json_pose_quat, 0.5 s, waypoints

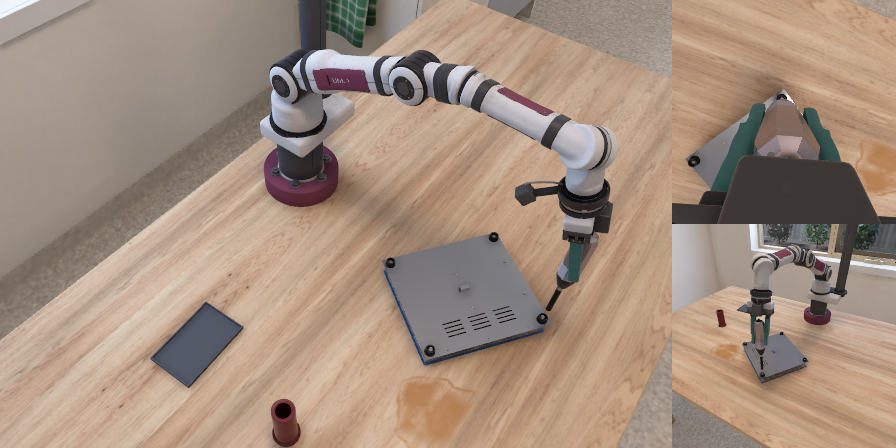R 608 -14 212, 24 6 -97, 26 -97 0, 33. Camera 638 -694 986, -39 50 -77, 78 62 1
{"arm": {"position": [0.608, -0.014, 0.212], "rotation": [0.015, -0.984, -0.128, -0.123], "gripper": 0.033}}

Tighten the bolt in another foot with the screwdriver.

{"arm": {"position": [0.605, -0.016, 0.200], "rotation": [0.015, -0.984, -0.127, -0.123], "gripper": 0.000}}
